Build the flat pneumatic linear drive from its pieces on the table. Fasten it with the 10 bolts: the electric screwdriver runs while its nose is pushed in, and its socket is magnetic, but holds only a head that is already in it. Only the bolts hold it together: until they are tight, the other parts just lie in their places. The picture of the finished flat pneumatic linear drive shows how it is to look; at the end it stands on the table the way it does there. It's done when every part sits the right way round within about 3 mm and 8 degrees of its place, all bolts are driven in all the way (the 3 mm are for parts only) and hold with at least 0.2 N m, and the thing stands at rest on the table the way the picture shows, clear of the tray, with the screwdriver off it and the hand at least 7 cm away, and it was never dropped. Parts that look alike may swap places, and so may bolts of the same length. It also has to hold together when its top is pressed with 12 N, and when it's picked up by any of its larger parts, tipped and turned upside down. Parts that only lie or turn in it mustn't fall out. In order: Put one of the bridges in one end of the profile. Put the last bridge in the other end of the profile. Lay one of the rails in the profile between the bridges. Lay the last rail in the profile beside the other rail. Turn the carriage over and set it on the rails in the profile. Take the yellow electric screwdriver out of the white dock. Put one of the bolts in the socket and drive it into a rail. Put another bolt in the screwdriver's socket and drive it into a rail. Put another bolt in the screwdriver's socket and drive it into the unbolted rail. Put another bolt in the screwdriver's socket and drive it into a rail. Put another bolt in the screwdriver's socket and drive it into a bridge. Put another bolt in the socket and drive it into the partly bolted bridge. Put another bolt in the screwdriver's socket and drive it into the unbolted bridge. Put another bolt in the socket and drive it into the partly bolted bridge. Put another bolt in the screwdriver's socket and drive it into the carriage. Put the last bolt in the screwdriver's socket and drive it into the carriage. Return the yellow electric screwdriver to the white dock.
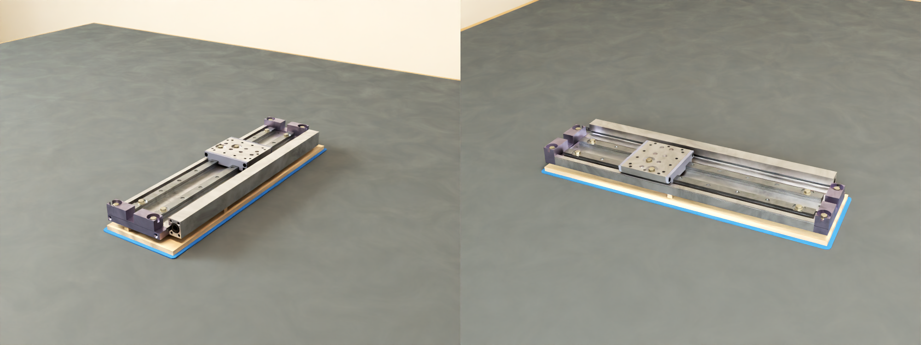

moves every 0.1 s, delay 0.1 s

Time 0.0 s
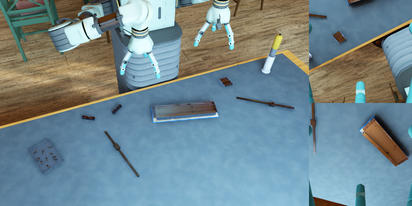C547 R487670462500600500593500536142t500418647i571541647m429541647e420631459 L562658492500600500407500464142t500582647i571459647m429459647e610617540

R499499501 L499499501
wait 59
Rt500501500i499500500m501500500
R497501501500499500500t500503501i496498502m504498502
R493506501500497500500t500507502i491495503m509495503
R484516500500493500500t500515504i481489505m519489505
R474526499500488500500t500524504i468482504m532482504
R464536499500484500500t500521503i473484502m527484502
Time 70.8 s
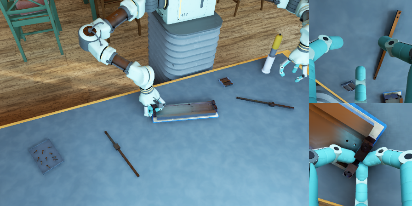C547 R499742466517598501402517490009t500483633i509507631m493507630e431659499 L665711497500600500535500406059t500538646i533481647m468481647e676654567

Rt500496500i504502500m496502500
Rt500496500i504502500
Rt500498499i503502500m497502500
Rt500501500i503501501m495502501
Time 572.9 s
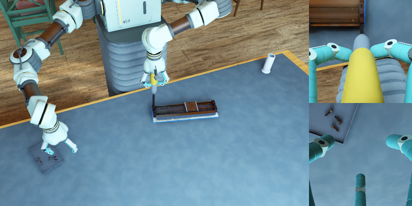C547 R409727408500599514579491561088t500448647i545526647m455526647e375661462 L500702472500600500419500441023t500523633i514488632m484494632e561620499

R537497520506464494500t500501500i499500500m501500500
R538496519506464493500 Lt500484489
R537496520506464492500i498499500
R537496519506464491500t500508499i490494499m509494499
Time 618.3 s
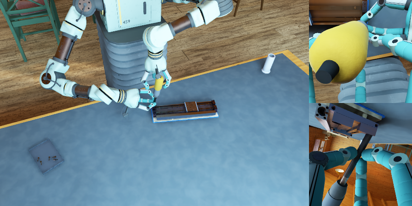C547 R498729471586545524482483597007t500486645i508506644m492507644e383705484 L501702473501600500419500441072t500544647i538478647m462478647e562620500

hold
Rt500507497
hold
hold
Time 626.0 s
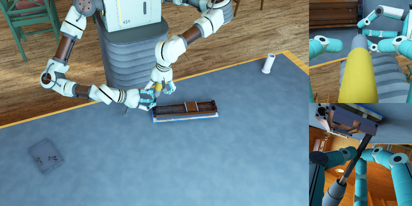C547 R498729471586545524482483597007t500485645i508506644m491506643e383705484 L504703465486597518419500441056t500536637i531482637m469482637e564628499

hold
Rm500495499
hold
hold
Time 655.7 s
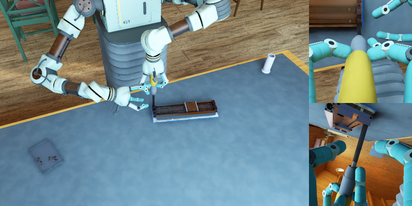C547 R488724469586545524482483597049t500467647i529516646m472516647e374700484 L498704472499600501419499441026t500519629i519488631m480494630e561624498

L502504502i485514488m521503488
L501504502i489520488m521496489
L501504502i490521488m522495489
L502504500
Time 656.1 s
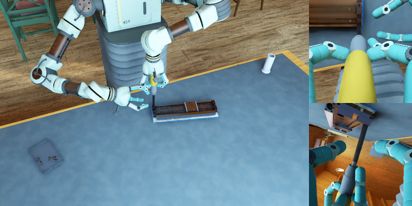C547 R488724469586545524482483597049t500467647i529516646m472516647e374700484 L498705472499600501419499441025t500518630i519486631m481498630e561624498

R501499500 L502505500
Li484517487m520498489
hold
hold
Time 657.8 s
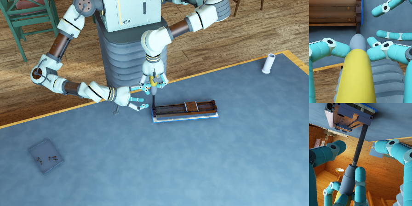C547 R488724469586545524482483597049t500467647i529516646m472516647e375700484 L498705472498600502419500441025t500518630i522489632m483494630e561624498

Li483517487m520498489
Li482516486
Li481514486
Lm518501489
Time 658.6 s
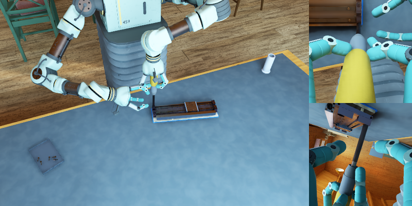C547 R488724469586545524482483597049t500467647i529516646m472516647e375700484 L498705472498600502419500441025t500518630i524492631m485492630e561624498

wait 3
Lm517502489
Li480512486
hold
L502504500
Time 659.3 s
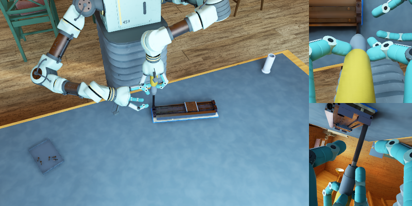C547 R488724469586545524482483597049t500467647i529516646m472516647e375700484 L498705472498600502419500441025t500518630i524491631m484492630e561624498

L502500500i479512486
L502497500
L502496500m517502490
hold
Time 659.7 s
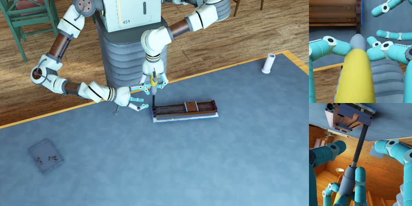C547 R488724469586545524482483597049t500467647i529516646m472516647e375700484 L498704472498600502419500441025t500518630i524491632m484492630e561624498

Li479511486
hold
Lm517503490
hold
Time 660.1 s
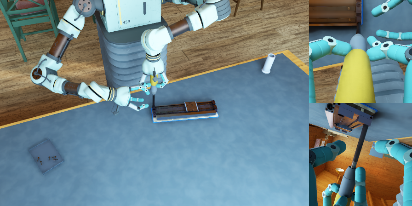C547 R488724469586545524482483597049t500467647i529516646m472516647e374700484 L498704472498600502419500441025t500518630i524491632m484492630e561623498

Li478511486
hold
hold
hold
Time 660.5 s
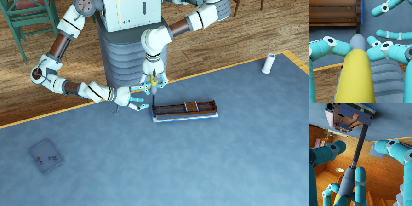C547 R488724469586545524482483597049t500467647i529516646m472516647e374700484 L498704472498600501419499441025t500518630i523491632m484492630e561623498

hold
hold
Lm517503490
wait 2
Li478511485
hold
Lt500494496i488506494m509502496
Lt500501500i499500500m501500500
Lt500501500i501500500m499499500
Lt500502500i502499500m499498500
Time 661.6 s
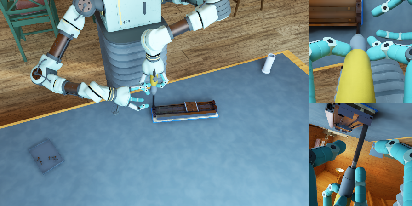C547 R488724469586545524482483597049t500467647i529516646m472516647e374700484 L498704472498600501419499441026t500519631i523490632m483493631e561623498

Lt500503499i503499499m498498499
Lm499498499
Li501500500
Li498501500m500498500
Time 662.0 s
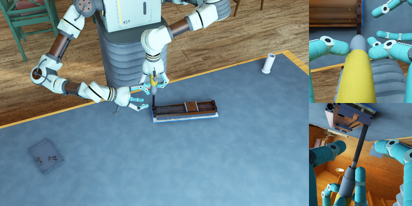C547 R488724469586545524482483597049t500467647i529516646m472516647e374700484 L498704472499600501419499441033t500522630i526489632m480490631e561623498

hold
hold
Lm501500500
Lm500501500
hold
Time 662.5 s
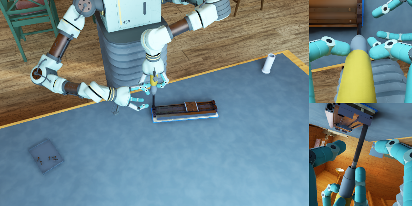C547 R488724469586545524482483597049t500467647i529516646m472516647e374700484 L498704472499600500419500441032t500523630i525490632m480489631e560623498

hold
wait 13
L502501501500500499500
L503501501500500498500
L504501501500500497500
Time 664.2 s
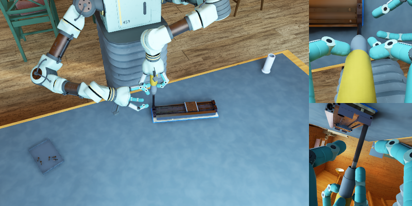C547 R488724469586545524482483597049t500467647i529516646m472516647e374700484 L498704472499600500419500441032t500523630i524490632m479490631e560623498

L504501502500499496500
Lm501500500
L503501502500500498500
hold
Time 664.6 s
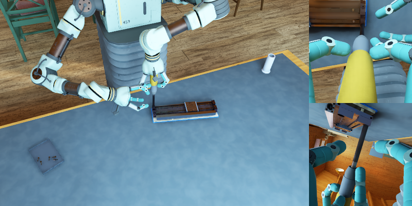C547 R488724469586545524482483597049t500467647i529516646m472516647e374700484 L499704472503600500419503441032t500523630i524490632m479490631e559622498

L502501501500500499500
hold
Lt500502503i495499501m499498502
hold
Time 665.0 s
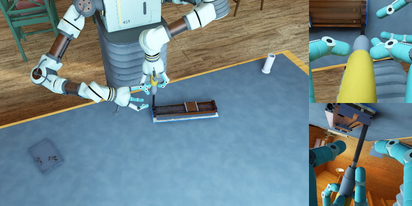C547 R488724469586545524482483597049t500467647i529516646m472516647e374700484 L499704472504600500419503441032t500523630i524490632m480490631e558622498

Li495500500
Li495502500
hold
Lt500494497i494503496m507504496
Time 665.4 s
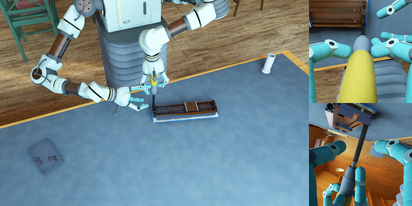C547 R488724469586545524482483597049t500467647i529516646m472516647e374700484 L499704472504600500419504441032t500525633i519489633m479488633e558622498

Lt500488494i486507490m515508491
L501499502t500484490i480511483m521512484
Lt500486492m519511486
hold
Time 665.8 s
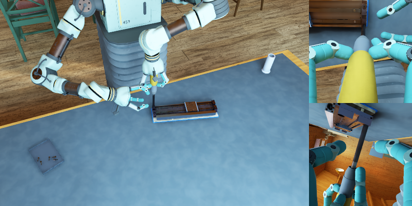C547 R488724469586545524482483597049t500467647i529516646m472516647e374700484 L499704472504600500419504441025t500521631i517490632m482490631e558621498

hold
Lm518510486
L501500501
hold
hold
hold
hold
hold
hold
hold
Li481511485
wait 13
Lt500486491
hold
Li481512485
hold
hold
hold
hold
hold
R500498501t500499500i501501500m499501500
R496495500 L501499502
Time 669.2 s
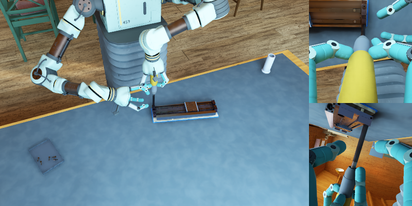C547 R488724469586545524482483597050t500467647i529516646m472516647e374700484 L500704472504600500419503441025t500521631i517490632m483490631e559622498

R490490498t500496500i504502500m496502500 L501497502
R479485494499500501500i503502500 L501494502
R469482489499500503500t500496500i503502500m496502500 L501490502
R460483482498500507500t500495500i504503500m496503500 L501482502i481511484
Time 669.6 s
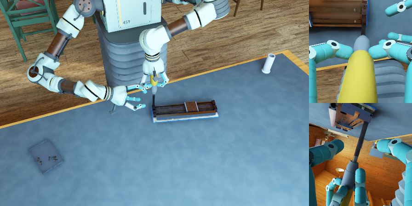C547 R483721467585546524482483597057t500463647i532518646m468518647e371698484 L500703472504600500419503441025t500521632i517490632m482490631e559621498

R454488477497499510500i504502500m496502500 L501477502
R451494472495499513500t500494500i506503500m495503500 L500474501
R450499469495498515500t500496500i504502500 L500475500
R450501468494498516500t500494500i506503500m494503500 L500479500m519510486
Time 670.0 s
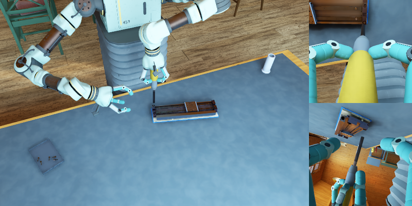C547 R466718458579558522483485597069t500457647i537521646m463521647e362686484 L500696472504600500419504441025t500521631i517490632m482490631e559617499

R449502468494498516500i504502500m496502500 L501486501
R449502468494499517500t500493500i506504500m494504500 L501492501
R449502468494499517500t500496500i503502500m496502500 Lm518510486
R450503468494498517500t500493500i506504500m494504500
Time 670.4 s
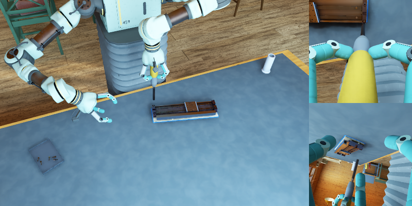C547 R447719445565574519484488598082t500450647i543525646m458524647e357675482 L500692472504600500419504441025t500521631i517490632m483489631e559613501

R450504468494498517500t500496500i504502500m496502500
R451504469494498517500t500493500i507504500m493504500
R450504469494499517500t500496500i504502500m496502500
R450504469494499517500t500493500i506504500m494504500
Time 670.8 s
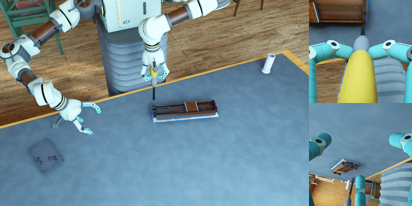C547 R428722433547587515484492598097t500443647i549528647m451528647e356668480 L500692472504600501419504441025t500521631i517490632m483489631e559613501

R450503468494499517500t500496500i504502500m496502500
R451503468494499517500t500493500i506504500m494504500
R450503467494498517500t500497500i503502500m497502500
R450503468494498517500t500493500i506504500m494504500
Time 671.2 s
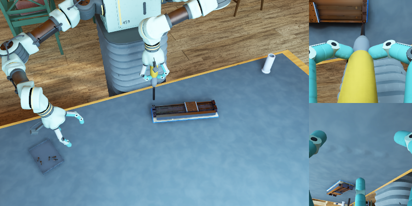C547 R409724421528596509484496599110t500436647i555532647m445532647e356663478 L500692472504600500419504441025t500521631i517490632m483489631e559613501

R452503470494498517500t500497500i503501500m497501500
R455502472494499516500t500493500i506503500m494503500
R461502475495499514500t500497500i503502500m497502500
R471501481496499510500t500496500i504503500m496503500
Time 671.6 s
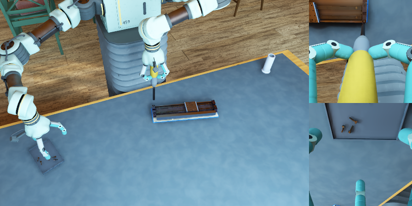C547 R390726409508600503482499598123t500430647i560535647m440535647e359661474 L500692472504600501419504441025t500521631i517490632m483489631e559613501

R481501488497499507500
R490499495498500504500
hold
hold
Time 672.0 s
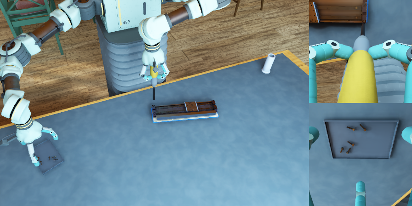C547 R383726404500600500482500598129t500427647i563537647m437537647e361660472 L500692472504600501419504441025t500521631i517490632m483489631e559613501

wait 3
Rt500498500i502501500m498501500
Rt500495500i504502500m496502500
Rt500493500i506503500m494503500
Rt500494500i506503500m494503500
hold
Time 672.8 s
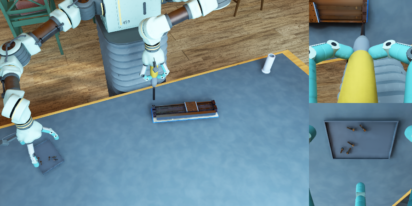C547 R383726404500600500482500598140t500422647i567539647m433539647e361660472 L500692472504600501419504441025t500521631i517490632m483489631e559613501

hold
hold
hold
hold
hold
hold
Li480511484
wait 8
Li480511483
hold
Lm517510486
hold
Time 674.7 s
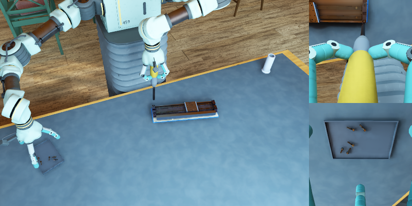C547 R383726404500600500482500598142t500418647i571541647m429541647e361660472 L500692472504600501419504441025t500521631i517490632m483490631e559613501

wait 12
Rt500501500i498499500m502499500 Li480512483m517510487
R501499501500503500500t500503501i496498502m504497502
R501499500500507500500t500508503i489494504m511494504
R501501499500516500500t500516504i479488505m521488505
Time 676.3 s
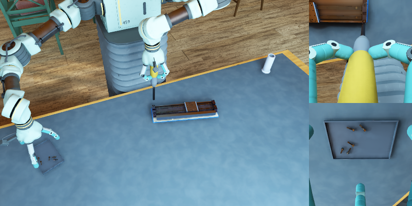C547 R383726404500600500484500599142t500421648i568540648m432539648e361660472 L500692472504600501419504441025t500521631i517490632m482490631e559613501

R500503498500525500500t500523504i469482504m531482504
R500505497500534500500t500520502i473484501m527485501
R500505496500539500500t500518499i476486497m524486497
R500505495499543500500t500510497i489493496m511494496
